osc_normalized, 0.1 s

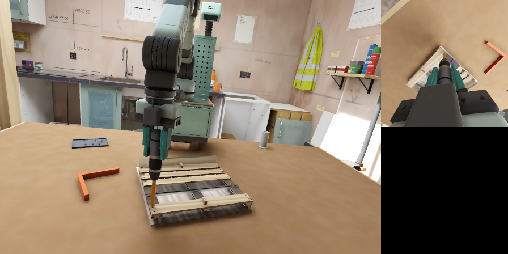R 567 -78 948, 0 0 -100, -32 -95 0, 31. Camera 1062 -43 1160, -96 8 -27, 5 99 11

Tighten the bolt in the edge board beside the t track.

[-0.003, 0.004, 0.003, -0.002, -0.001, -0.110, 1.00]
